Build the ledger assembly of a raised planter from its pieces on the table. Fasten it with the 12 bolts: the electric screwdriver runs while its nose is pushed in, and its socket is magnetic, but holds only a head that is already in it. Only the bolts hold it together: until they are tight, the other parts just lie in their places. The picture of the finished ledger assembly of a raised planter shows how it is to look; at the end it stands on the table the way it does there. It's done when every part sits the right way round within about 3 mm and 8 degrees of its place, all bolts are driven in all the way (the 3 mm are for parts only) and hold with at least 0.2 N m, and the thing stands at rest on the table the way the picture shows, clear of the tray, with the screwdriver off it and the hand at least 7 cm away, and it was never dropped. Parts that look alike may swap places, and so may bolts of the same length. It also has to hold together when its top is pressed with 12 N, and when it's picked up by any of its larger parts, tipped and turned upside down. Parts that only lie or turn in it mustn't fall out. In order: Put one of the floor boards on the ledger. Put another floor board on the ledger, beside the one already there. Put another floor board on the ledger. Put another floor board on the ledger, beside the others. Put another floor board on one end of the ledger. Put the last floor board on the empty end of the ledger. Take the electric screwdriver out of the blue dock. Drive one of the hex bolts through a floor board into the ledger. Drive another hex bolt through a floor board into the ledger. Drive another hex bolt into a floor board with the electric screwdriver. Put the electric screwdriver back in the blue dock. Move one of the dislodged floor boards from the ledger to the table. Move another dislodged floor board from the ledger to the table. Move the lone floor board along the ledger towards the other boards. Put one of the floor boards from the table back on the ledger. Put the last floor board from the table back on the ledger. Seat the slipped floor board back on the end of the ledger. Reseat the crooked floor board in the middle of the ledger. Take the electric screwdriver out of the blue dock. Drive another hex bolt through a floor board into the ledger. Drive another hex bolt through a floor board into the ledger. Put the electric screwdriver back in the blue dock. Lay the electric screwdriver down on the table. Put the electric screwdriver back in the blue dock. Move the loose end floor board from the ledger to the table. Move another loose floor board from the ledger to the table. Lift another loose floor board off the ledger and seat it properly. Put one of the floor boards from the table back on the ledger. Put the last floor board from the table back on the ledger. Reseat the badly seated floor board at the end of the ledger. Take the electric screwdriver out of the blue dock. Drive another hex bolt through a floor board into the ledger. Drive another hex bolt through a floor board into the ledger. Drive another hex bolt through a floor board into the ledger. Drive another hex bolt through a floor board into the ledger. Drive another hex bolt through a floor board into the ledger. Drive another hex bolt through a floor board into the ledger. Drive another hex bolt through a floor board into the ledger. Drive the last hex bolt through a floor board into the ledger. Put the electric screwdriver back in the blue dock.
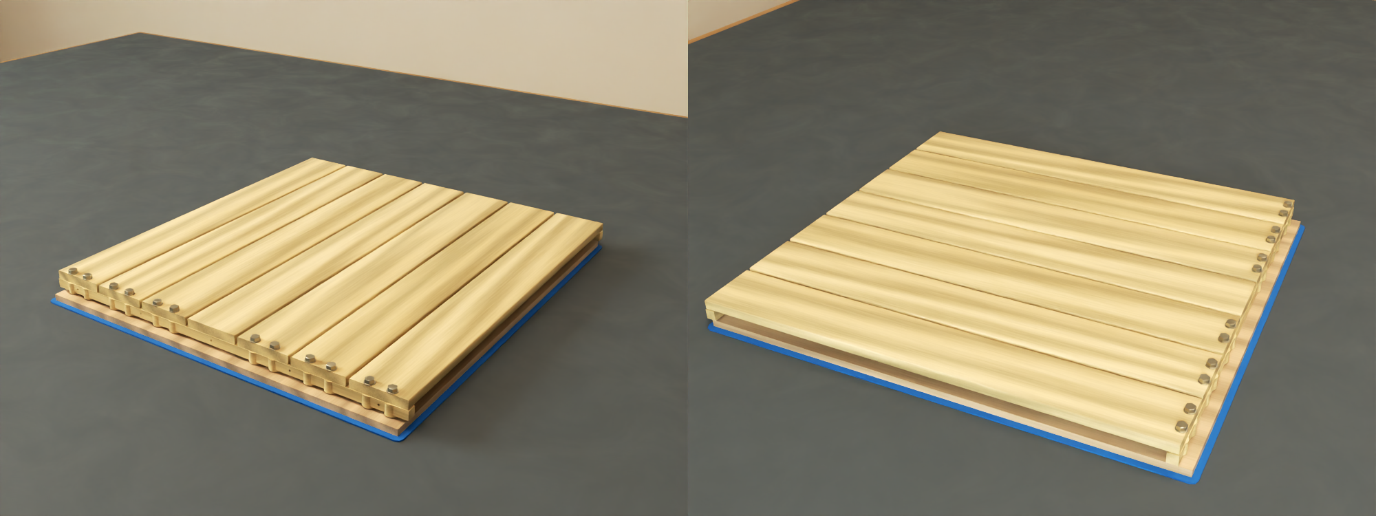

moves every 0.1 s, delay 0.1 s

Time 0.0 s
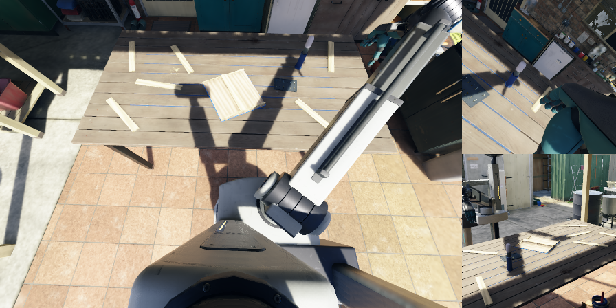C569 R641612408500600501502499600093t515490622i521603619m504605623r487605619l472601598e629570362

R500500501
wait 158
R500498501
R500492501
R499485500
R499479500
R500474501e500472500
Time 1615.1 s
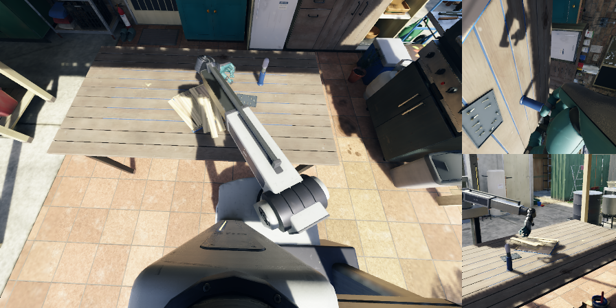C568 R502678445574561473522515596018t516522606i517574605m507536586r491532578l482532568e472636409

R481507479505514511500l500500502
R481507479505514511500
R482507478506514510500
R483506478506514510500
R482507478506514510500
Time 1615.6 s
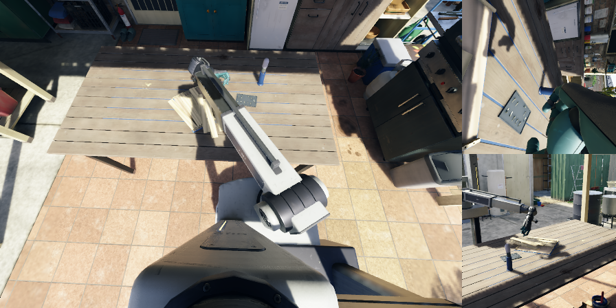C568 R490682432552577464544512589025t516518606i516579605m506536587r491532579l482532570e467634402

R482507478507514509500
R483508479508514509500
R483509480508514509500
R482510480508514508500
R482512479508514508500
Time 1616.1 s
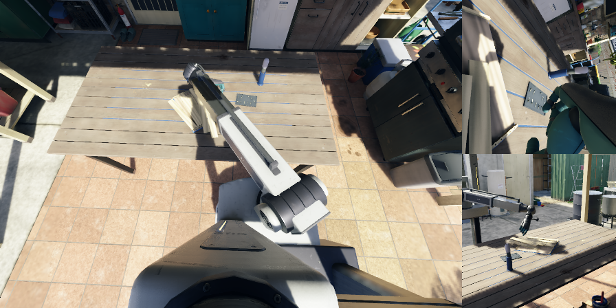C568 R479687420528590466564509576025t516518606i516579605m506536587r491532579l482532570e463635392

R484514480509513507500
R486517480508512506500
R486520480507510505500
R489520486504506503500
R494519492
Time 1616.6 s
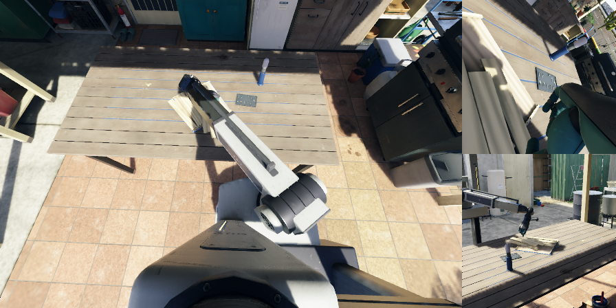C568 R470697410512596476578506562025t516518606i516579605m506536587r491532579l482532570e459642382

R498512497500500501500
hold
hold
hold
hold
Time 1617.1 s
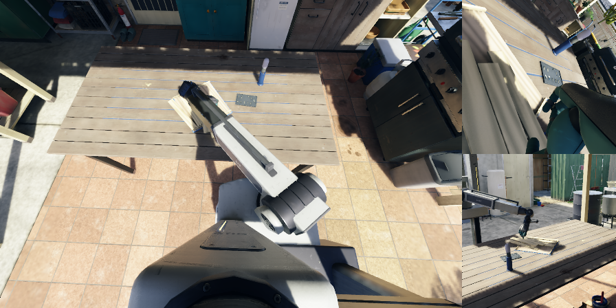C568 R469701408510597476579507561025t516518606i516579605m506536587r491532579l482532570e459644381

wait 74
B500503500
B499507500
B498513500
B498519500
B497525501
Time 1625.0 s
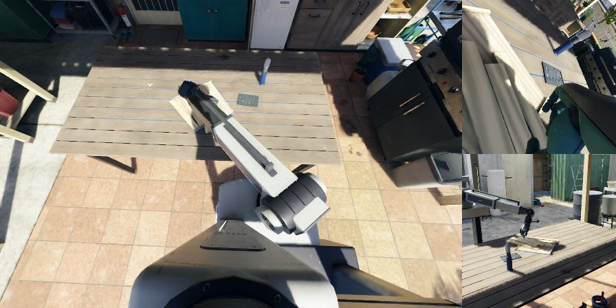C568 R466702404510597476579507561025t516518606i516579605m506536587r491532579l482532570e456645377

B496530501
B496535500
B495540500
B495543501
B494548501
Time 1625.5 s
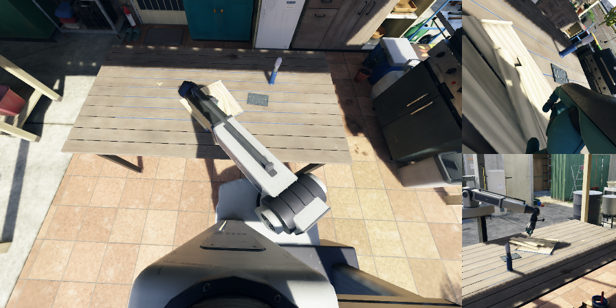C569 R464706402510597476579507561025t516518606i516579605m506536587r491532579l482532570e456649375

B494552501
B494555500
B493556500
R501500501 B493558501
B493558501
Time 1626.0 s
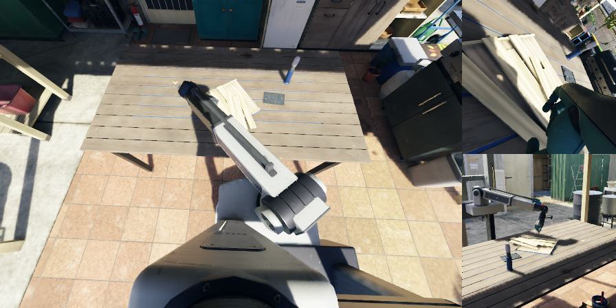C569 R459701400510597476579507561025t516518606i516579605m506536587r491532579l482532570e452644373

B493560501
B493560501
B493559501
B493557501
B493555501
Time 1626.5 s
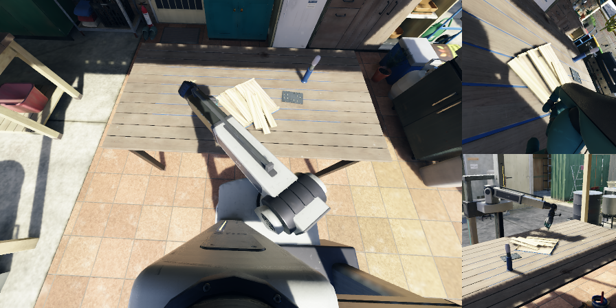C569 R464704401510597476579507561025t516518606i516579605m506536587r491532579l482532570e457647374

B493554500
B494551500
B494548501
B495543501
B495540500
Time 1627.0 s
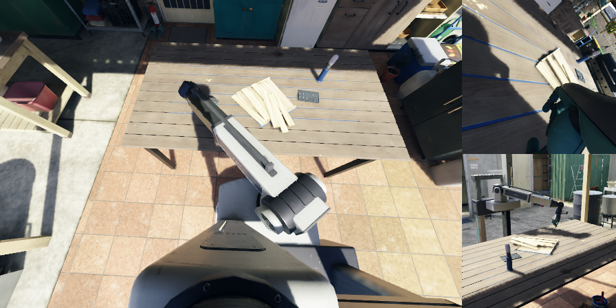C569 R465703403510597476579507561025t516518606i516579605m506536587r491532579l482532570e454646376

B496534500
B496530501
B497524501
B498518500
B499513500
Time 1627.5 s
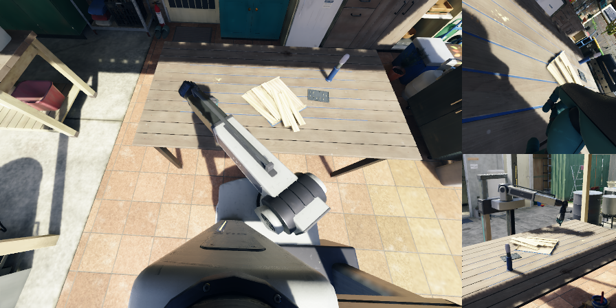C569 R471706407511597476579506561025t516518606i516579605m506536587r491532579l482532570e461650380

B499507500
hold
hold
hold
hold
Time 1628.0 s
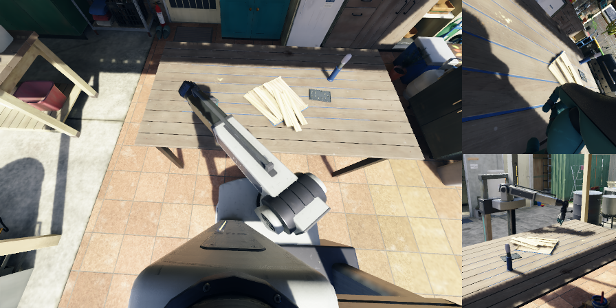C568 R467703406510597476579507561025t516518606i516579605m506536587r491532579l482532570e456646379

hold
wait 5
R502500501
R508499505501501501500
R516499511502502502500
R524499516504503503500
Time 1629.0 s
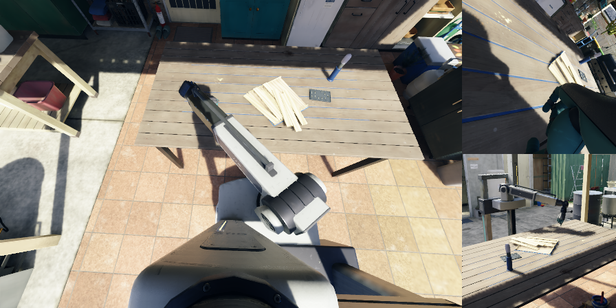C568 R470703408509597477580507560025t516518606i516579605m506536587r491532579l482532570e460646380

R531500519506504504500
R537498521508506505500
R541497523509507506500
R544497523509506506500
R545498521509506505500
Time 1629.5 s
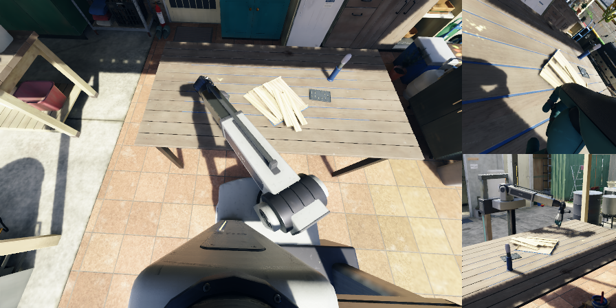C568 R487702419499599489584507553025t516518606i516579605m506536587r491532579l482532570e480645385

R546501520509506505500
R546503521509506505500
R548502521510507504500
R548501519510507504500
R548501518509506504500
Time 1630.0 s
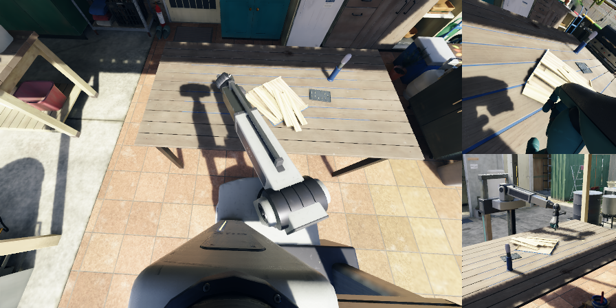C568 R511703431489599506589507544025t516518606i516579605m506536587r491532579l482532570e503646389

R548500518509506503500
R549501519510506503500
R550502520510506503500
R549503518509506503500
R548504515509506503500
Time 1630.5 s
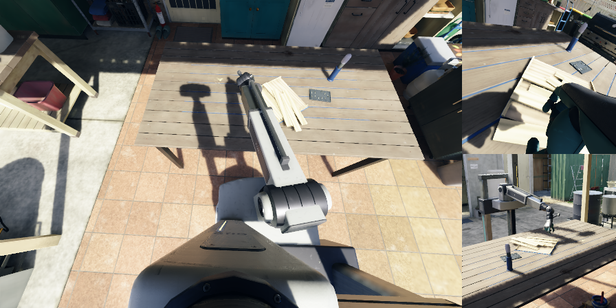C568 R537703441484596524593507535025t516518606i516579605m506536587r491532579l482532570e526649393

R548504512510506503500
R548504512510507503500
R547503512510506502500
R544504512509506502500
R540505511508506502500
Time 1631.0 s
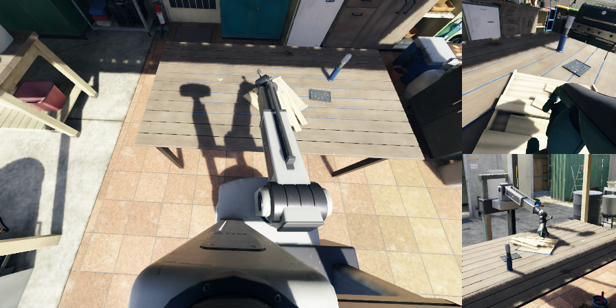C569 R569704447482588544597507525025t516518606i516579605m506536587r491532579l482532570e551652391

R535506511507505501500
R527506509505503500500
R519507506
R510505503
hold
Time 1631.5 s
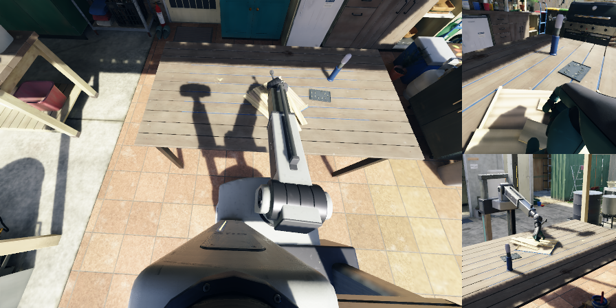C569 R582707451483585550597507521025t516518606i516579605m506536587r491532579l482532570e561657394

hold
hold
hold
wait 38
R500503500
R498506500499500500500
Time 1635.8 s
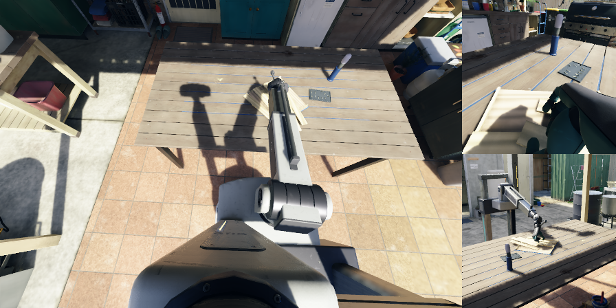C569 R582708451483585551598507521025t516518606i516579605m506536587r491532579l482532570e561657393

R497508501
R498508501499500500500
R498508500498499500500
R498507500
R499505500
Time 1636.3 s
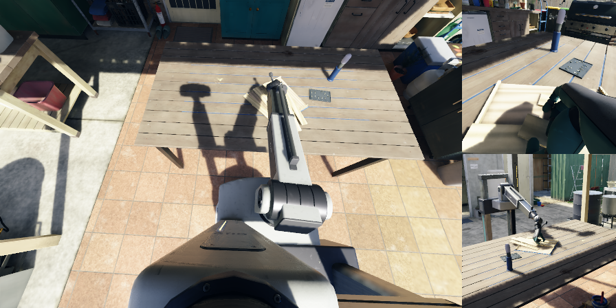C569 R581712451483586548597507522025t516518606i516579605m506536587r491532579l482532570e560660394

hold
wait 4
R500501500
R500502500
R500502500
R500503500
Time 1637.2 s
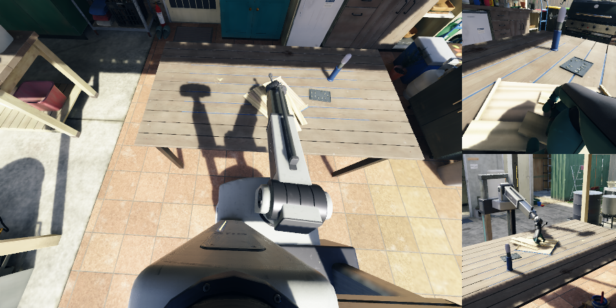C569 R580713451483586548597507522025t516518606i516579605m506536587r491532579l482532570e560661394

R500503500
R500503501
R500503501
R500500500
Rr500500499
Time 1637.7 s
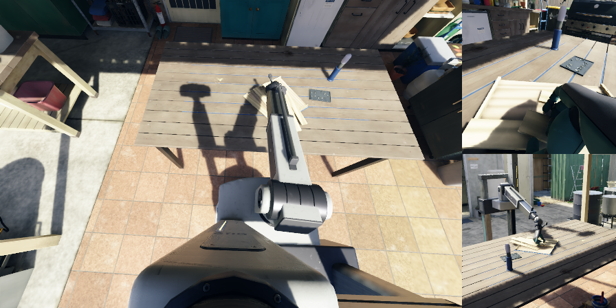C569 R580714451483586548597507522025t516518606i516579605m506536587r491531579l482532570e560662394

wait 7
Rr500499499
hold
hold
Rr500500498
hold
hold
hold
hold
hold
hold
Rr501500499
hold
hold
hold
Rr499500500
hold
hold
hold
hold
Rr500499501
hold
hold
hold
Rr500500499
hold
Rr500501499
hold
hold
hold
Rr500500499
hold
hold
hold
hold
R501498501
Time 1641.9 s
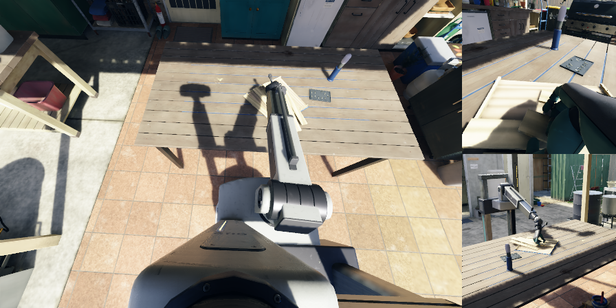C569 R580714451483586548597507522025t516518606i516579605m506536587r491531578l482532570e560662394

R501497501497500500500
R500498501492500499500
R499500501488499497500
R500500501486499497500r500499500
R500500501486499497500r500499500
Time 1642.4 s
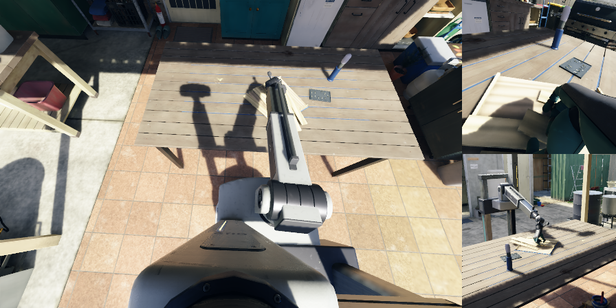C569 R580713451486593534597507521025t516518606i516579605m506536587r491531578l482532570e559658401

R500500501486499497500r500499500
R501500501489499498500r500501500
R501500501494500499500r500501500
hold
hold
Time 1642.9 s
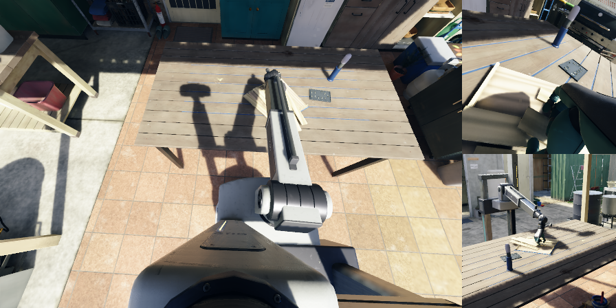C569 R580713450489597519598507521025t516518606i516579605m506536587r491532579l482532570e558656407

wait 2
R501501500l500500501
R501502500
R501503501
hold
R501502501
R500502500
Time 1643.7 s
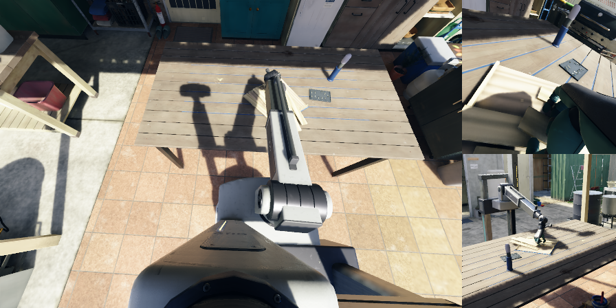C569 R581714450489597519598507521025t516518606i516579605m506536587r491532579l482532571e558657408

R500502500
hold
R501501500
R501502500
R500503500
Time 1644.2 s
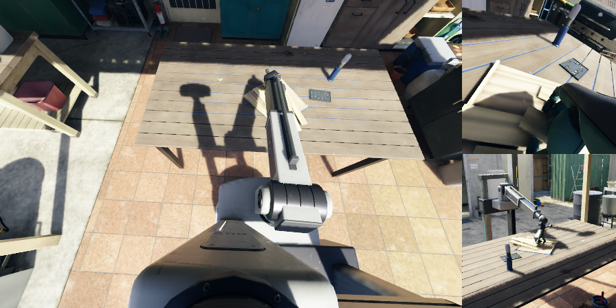C569 R581715450489597519598507521025t516518606i516579605m506536587r491532579l482532571e558658408

R500500500
hold
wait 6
Rt500503499i500497501
Rt500504498i500495500
Rt500504498
